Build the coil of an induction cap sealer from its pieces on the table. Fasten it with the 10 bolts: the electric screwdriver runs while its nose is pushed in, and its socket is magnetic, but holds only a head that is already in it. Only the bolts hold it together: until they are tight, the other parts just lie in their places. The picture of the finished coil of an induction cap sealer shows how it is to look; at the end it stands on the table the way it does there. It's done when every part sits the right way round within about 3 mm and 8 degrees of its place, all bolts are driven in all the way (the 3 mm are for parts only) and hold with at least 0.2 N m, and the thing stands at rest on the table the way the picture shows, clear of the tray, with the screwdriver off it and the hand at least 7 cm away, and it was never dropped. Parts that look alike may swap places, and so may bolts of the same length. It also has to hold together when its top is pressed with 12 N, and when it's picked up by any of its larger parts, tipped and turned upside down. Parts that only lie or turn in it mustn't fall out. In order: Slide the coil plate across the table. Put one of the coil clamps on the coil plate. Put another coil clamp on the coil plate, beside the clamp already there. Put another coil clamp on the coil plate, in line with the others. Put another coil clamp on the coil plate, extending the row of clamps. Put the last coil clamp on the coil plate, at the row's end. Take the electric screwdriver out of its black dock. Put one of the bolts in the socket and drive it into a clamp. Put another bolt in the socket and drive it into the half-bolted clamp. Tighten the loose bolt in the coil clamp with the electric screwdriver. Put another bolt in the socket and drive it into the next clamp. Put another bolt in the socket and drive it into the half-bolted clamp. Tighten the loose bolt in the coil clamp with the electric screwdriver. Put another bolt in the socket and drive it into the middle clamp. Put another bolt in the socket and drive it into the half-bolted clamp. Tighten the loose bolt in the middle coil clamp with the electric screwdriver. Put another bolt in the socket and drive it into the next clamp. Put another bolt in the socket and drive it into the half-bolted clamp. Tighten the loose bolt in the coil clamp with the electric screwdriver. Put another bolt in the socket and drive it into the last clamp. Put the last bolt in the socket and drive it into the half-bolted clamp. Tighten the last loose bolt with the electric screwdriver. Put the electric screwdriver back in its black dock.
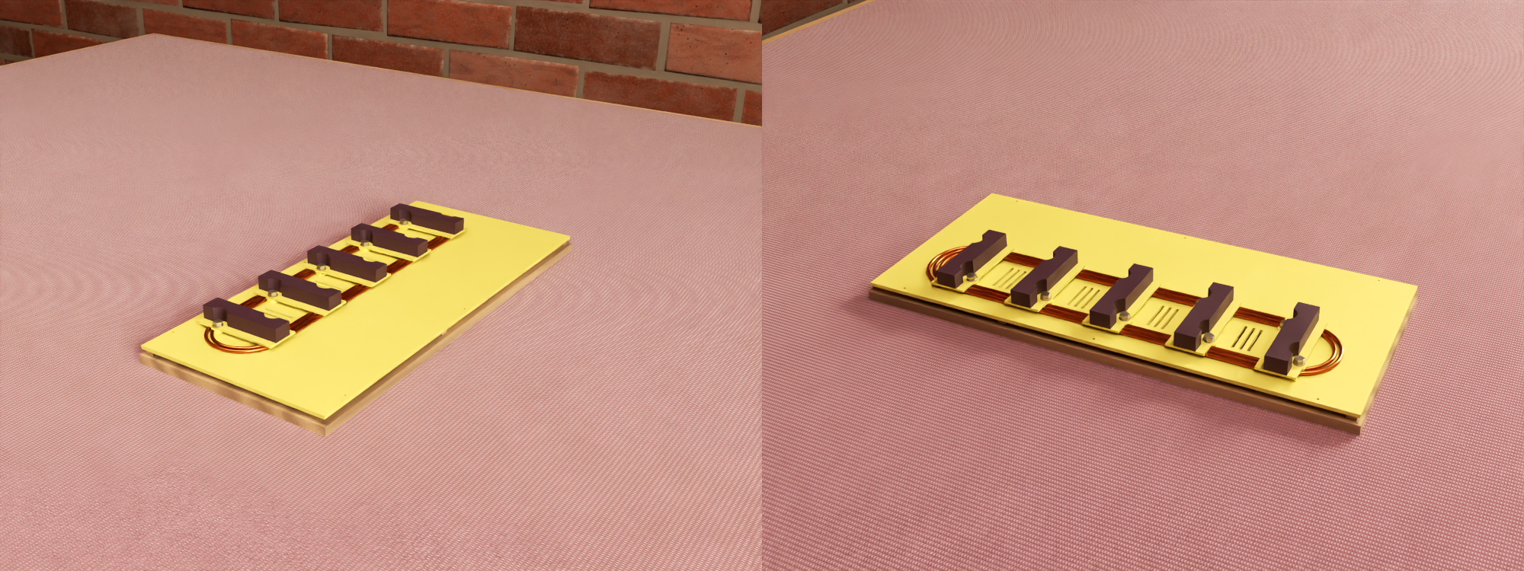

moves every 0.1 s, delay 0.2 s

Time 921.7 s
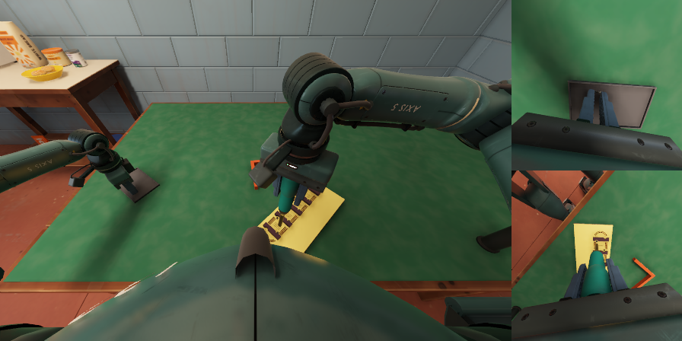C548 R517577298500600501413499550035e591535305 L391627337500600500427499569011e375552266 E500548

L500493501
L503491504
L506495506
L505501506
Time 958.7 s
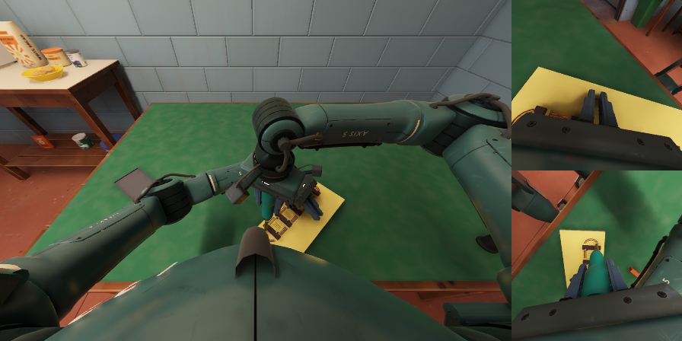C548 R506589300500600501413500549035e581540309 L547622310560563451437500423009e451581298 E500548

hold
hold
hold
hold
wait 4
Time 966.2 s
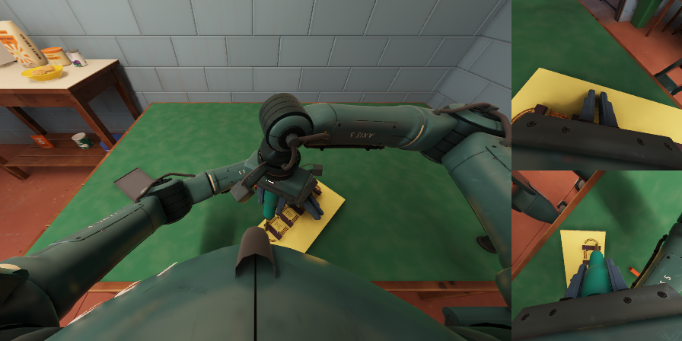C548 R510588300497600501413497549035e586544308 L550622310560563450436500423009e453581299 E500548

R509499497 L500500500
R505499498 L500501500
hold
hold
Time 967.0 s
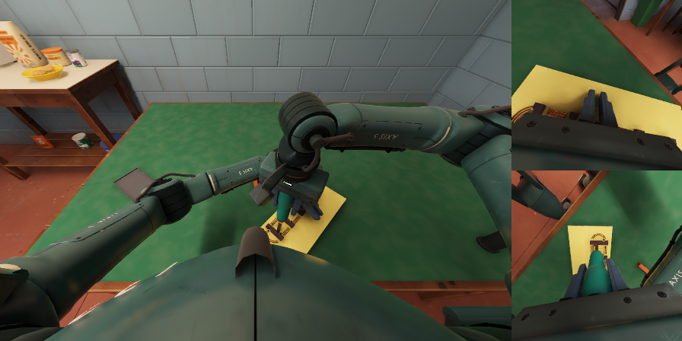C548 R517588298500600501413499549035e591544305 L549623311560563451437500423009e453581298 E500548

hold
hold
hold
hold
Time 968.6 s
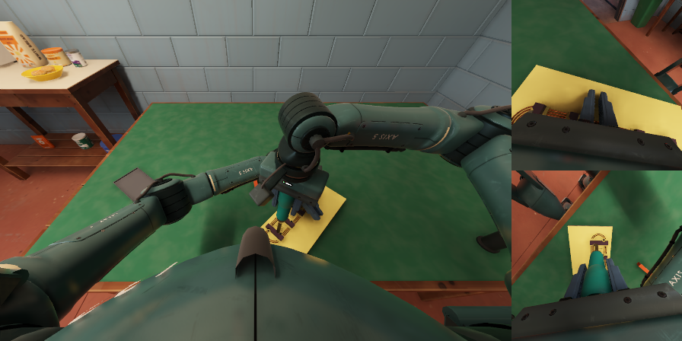C548 R517588298500600501413499549035e591544305 L549623311560563451437500423009e453581298 E500548

hold
hold
hold
hold
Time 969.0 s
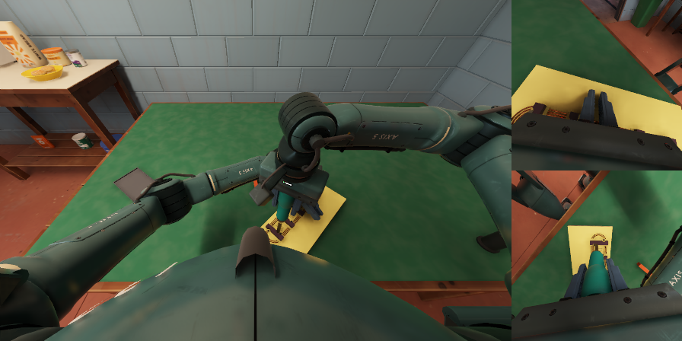C548 R517588298500600501413499549035e591544305 L549623311560563451437500423009e453581298 E500548

hold
hold
hold
hold
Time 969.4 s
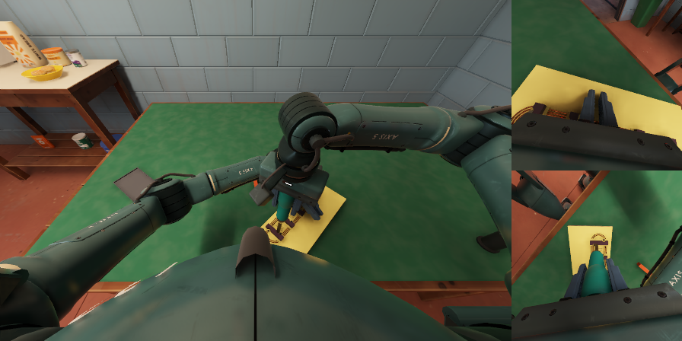C548 R517588298500600501413499549035e591544305 L549623311560563451437500423009e453581299 E500548

hold
hold
hold
hold
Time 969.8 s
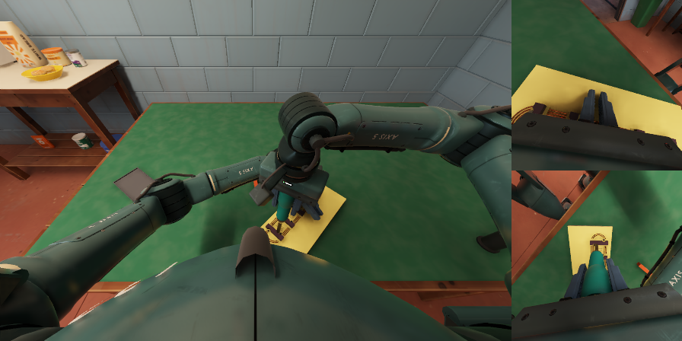C548 R517588298500600501413499549035e591544305 L549623311560563451437500423009e453581299 E500548

hold
hold
hold
hold
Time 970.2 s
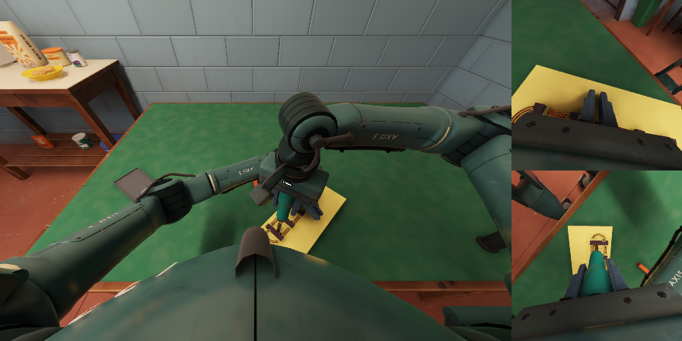C548 R517588298500600501413499549035e591544305 L549623311560563451437500423009e453581299 E500548

hold
hold
hold
hold
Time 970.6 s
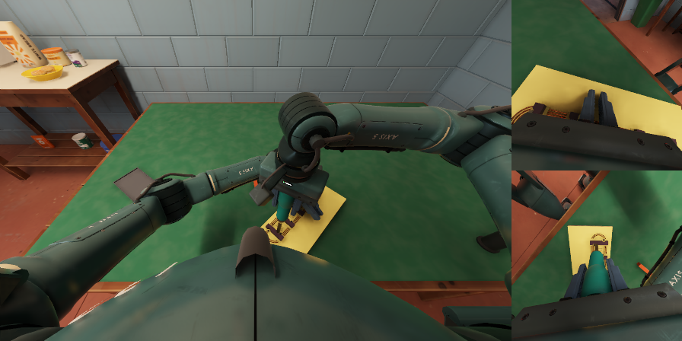C548 R517588298500600501413499549035e591544305 L549623311560563451437500423009e453581299 E500548

hold
hold
R501500500
R505500499
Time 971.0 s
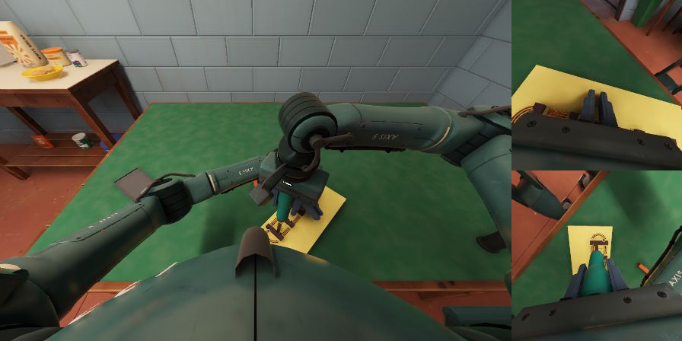C548 R517588298500600501413499549035e591544305 L549623311560563451437500423009e453581299 E500548

R507502498
R505503499
R501505500
R500506500
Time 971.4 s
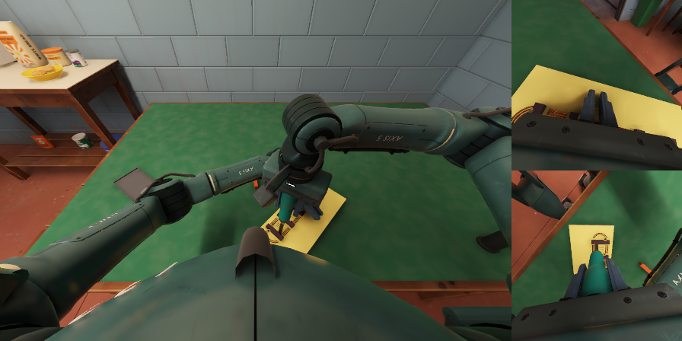C548 R519588298500600501413499549035e593544304 L549623311560563451437500423009e453581298 E500548

R500507500
R500508500
L500502500
hold
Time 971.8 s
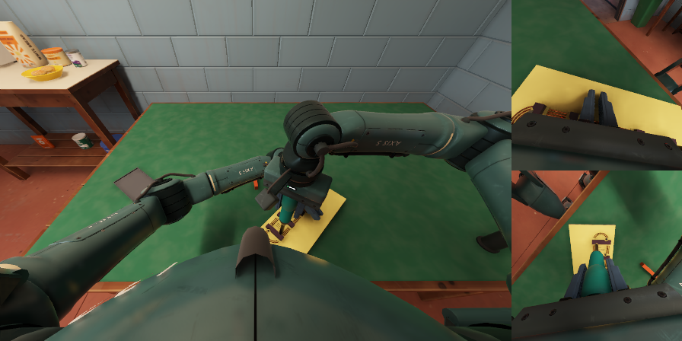C548 R517589298500600501413499549035e592545304 L547622310560563451437500423009e451580298 E500548

hold
hold
hold
R500504500 L500501500
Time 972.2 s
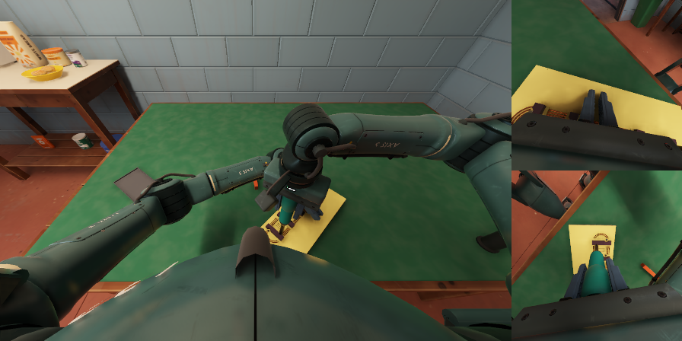C548 R517590298500600500413500549035e592545304 L548622310560563451437500423009e451581298 E500548

hold
R500504500
R500504501
hold
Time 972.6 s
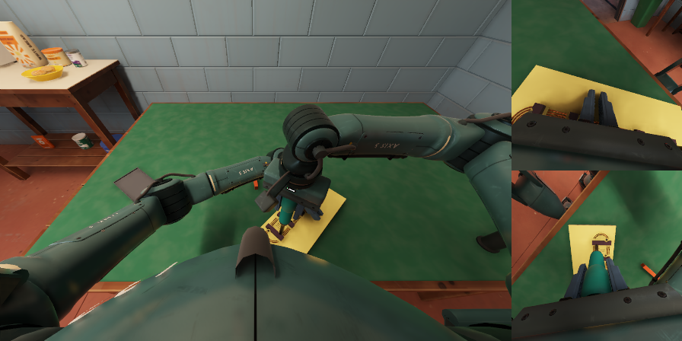C548 R519591298500600501413500549035e594546304 L549623311560563451437500423009e453581299 E500548

R500505500
hold
hold
hold
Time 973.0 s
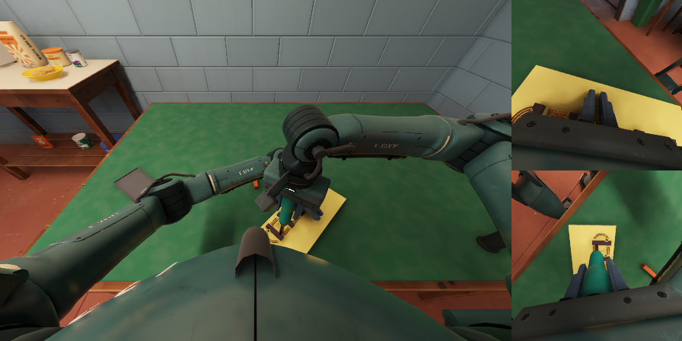C548 R519592298500600501413500549035e594546304 L549623311560563451437500423009e453581299 E500548

hold
R501505501
hold
hold
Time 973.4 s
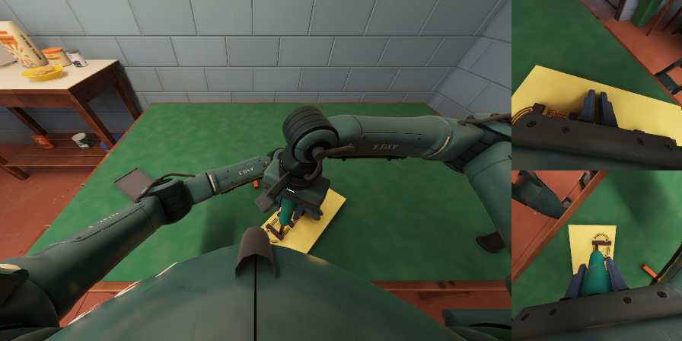C548 R519592298500600501413500549035e593546304 L549623311560563451437500423009e453581299 E500548

hold
hold
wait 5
Re497520498
hold
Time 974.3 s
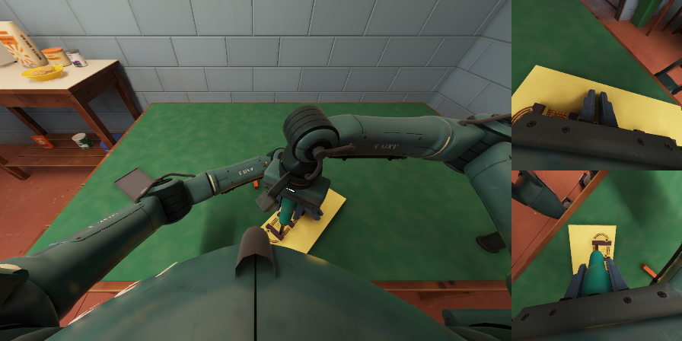C548 R519592298500600500413499549035e594546304 L549623311560563451437500423009e453581299 E500548

L500502500
hold
hold
hold
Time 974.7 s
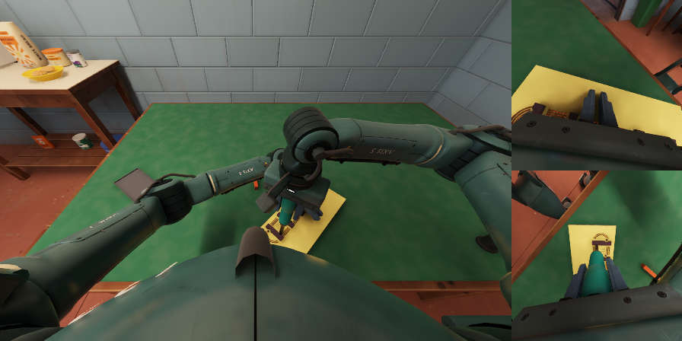C548 R517591298500600500413499549035e591551304 L547622310560563451437500423009e451581298 E500548

L500501501
hold
hold
R500505500 L500501500
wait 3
L500502500
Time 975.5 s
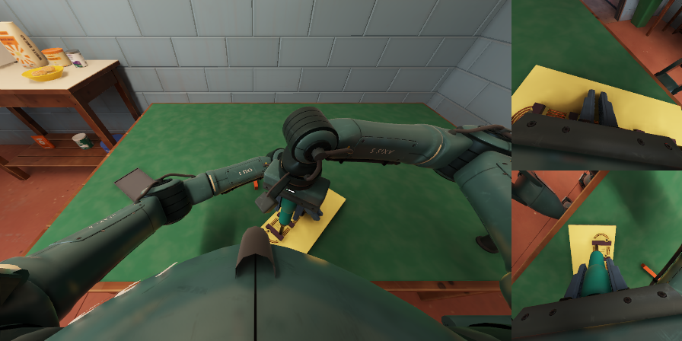C548 R517591298500600501413499549035e591550304 L547622310560563451437500423009e451581298 E500548

hold
hold
L500501501
hold
hold
L500502500
hold
L500501500
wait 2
L500502501
hold
L500501500
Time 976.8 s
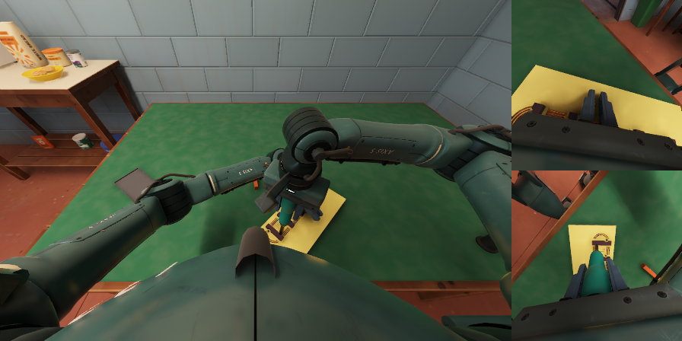C548 R517591298500600501413499549035e591550304 L547622310560563451437500423009e451581298 E500548

hold
hold
L500502501
hold
L500501501
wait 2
R500504501
R500496500e501491501
R501487500e501479502
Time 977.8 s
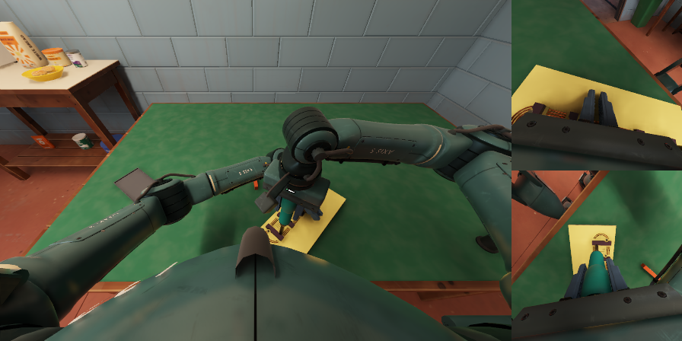C548 R517591298500600501413500549035e591550304 L547622310560563451437500423009e451581298 E500548

R503480500
R508475500500501500500e507475498
R520479499500502500500e521473489
R533485498500502500500
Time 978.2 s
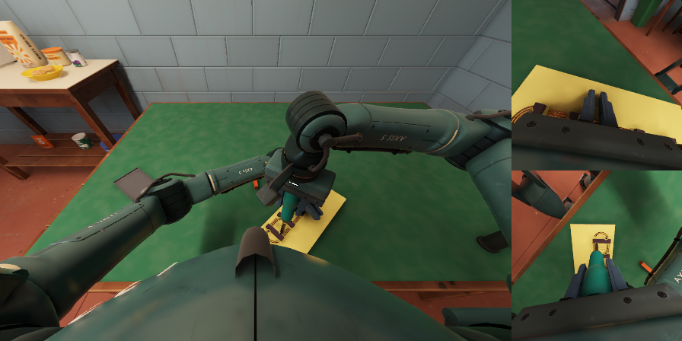C548 R520585298500600501413499550035e594545304 L549623311560563451437500423009e453581299 E500548

R543490498500503500500 L497494502
R547494498499504499500 L493486505500500500531
R547494498500503499500 L487478509501500500500
R547493498500503499500 L480476510501500501500
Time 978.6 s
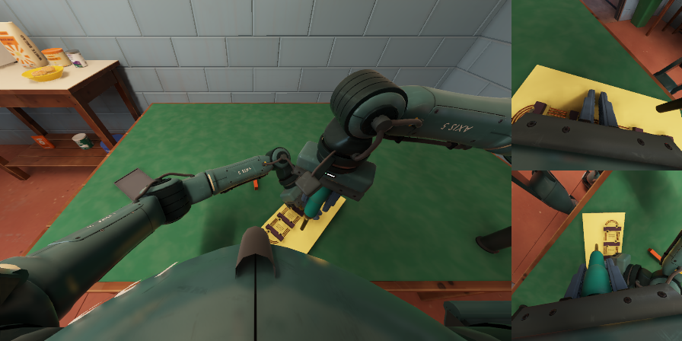C548 R533580297500600501415499553035e605538296 L546621311560563451437500423009e450580298 E500548

R548493498500504500500 L469479506503500503500
R548494498500504500500 L459484501505501506500
R548494498500503499500 L452488498506501508500
R548493499500503499500 L451490496506500508500
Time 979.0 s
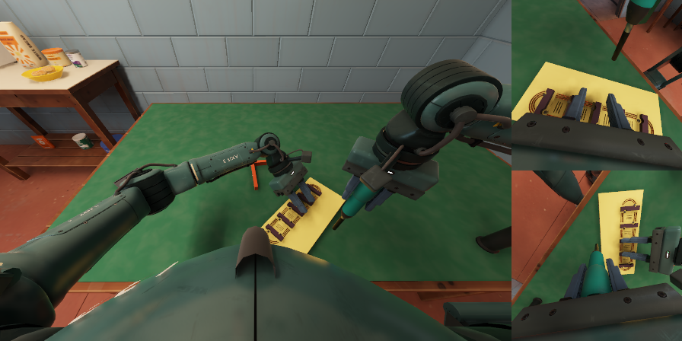C548 R554577296499600501418499557035e622538277 L535612314558567453437500422040e441576301 E500548

R548493499500504500500 L450491496506500508500
R548493498500504500500 L451490496507500508500
R549494498500504499500 L450490496507501509500
R548495498500503499500 L451490496506501509500
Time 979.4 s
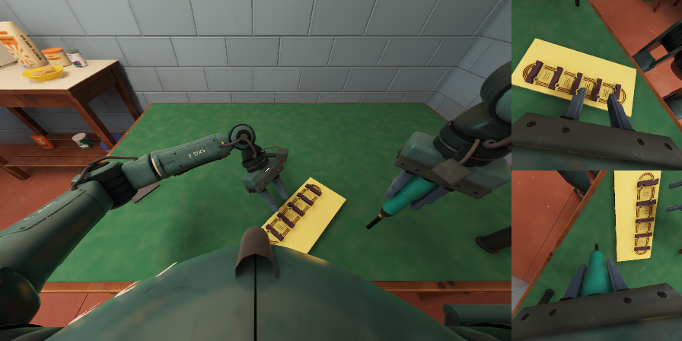C548 R575574296499600501421499562035e632537254 L514607312549578461437500422040e423571301 E500548

R548494499500503499500e501501465 L450490496506500509500
R547494499500504500500 L450491496507500508500
R548493498500504500500 L449490497507501509500
R548493497500503499500e498501479 L450489497506501509500
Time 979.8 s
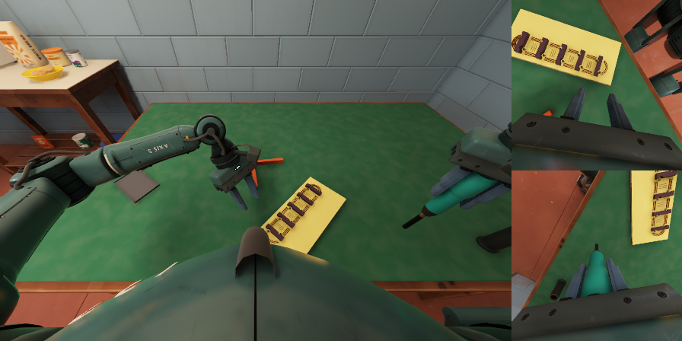C548 R596572295500600501424499565035e634536235 L493602310538587469437500422040e406564297 E500548

R548494498500503499500 L450489497506500509500e468481480
R547493498500504500500e499502489 L449489497506500508500
R549493498500504499500 L448489497507500508500
R548494498500503499500 L450491496506500509500
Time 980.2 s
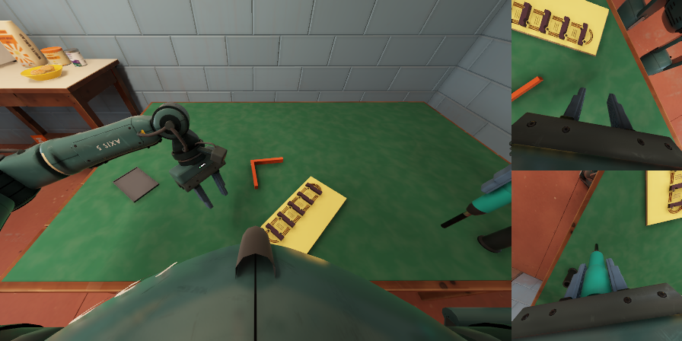C548 R619569295500600501428499569035e636536225 L473597309527594479437500423040e393557289 E500548

R548494499500504499500 L450490497506501509500
R548494499500504500500 L450489497507501509500
R548496499500504500500 L451489497507500509500
R548499499500505499500 L452490497506500508500e481484466
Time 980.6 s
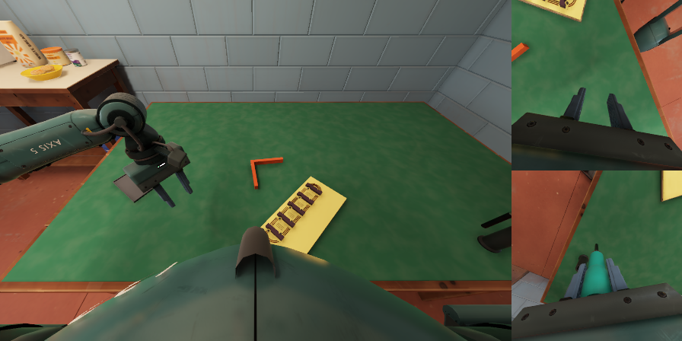C548 R640567294500600501432499573035e635536222 L451593307515598488436500423040e381550277 E500548

R545501500500505499500e502502511 L458492498505500507500
R542503500500505499500 L465493498505500506500
R529511501500504499500 L475495499503500505500
R515520501 L483496499502500503500
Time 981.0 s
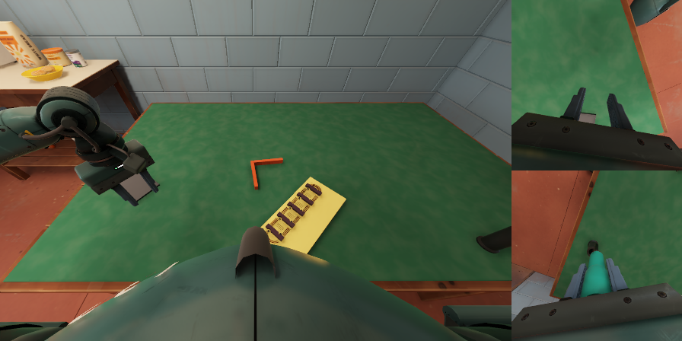C548 R660567293500600501437499578035e636537226 L431589306504600497436500423040e372545262 E500548

R506528501500501499500 L491498499
R501531501
R499530501
R499527501
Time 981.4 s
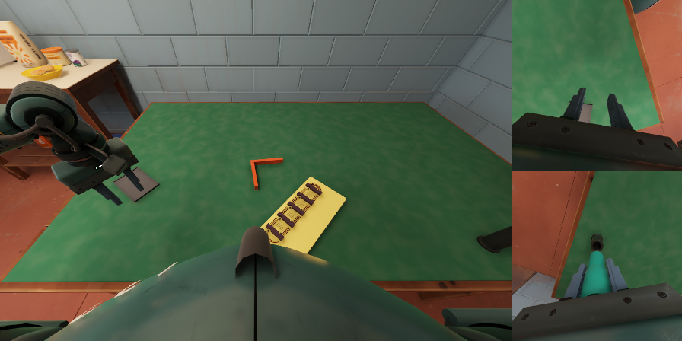C548 R667577293501600501440500580035e636536226 L425587306500600500436500423040e370543256 E500548

R500521500
R500514500
R499506500
R499501500
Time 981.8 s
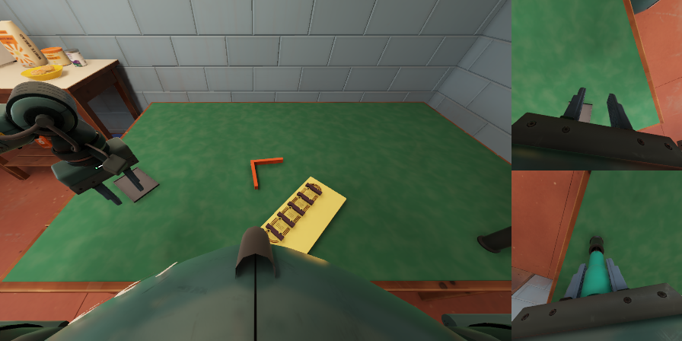C548 R667588293501600501440500580035e636536225 L425587306500600500436500423040e370543256 E500548

hold
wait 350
R499500499
R499501499
R500502499
